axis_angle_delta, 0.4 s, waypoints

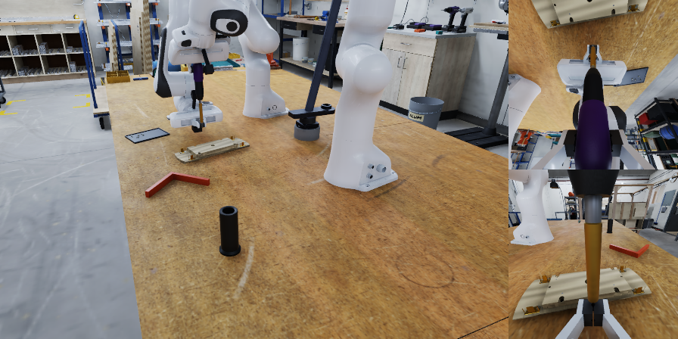R 398 -87 75, -4 99 -11, 100 4 0, 1. L 399 -77 279, 4 -47 -88, 100 8 0, 34. Camera 692 1173 509, -33 -84 -44, -93 37 0

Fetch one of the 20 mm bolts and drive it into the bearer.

right position: 0.0 0.0 0.0; gripper: 1.5
left position: 0.0 0.0 0.0; rotation: 0.53 -0.85 0.01 0.2; gripper: 0.0
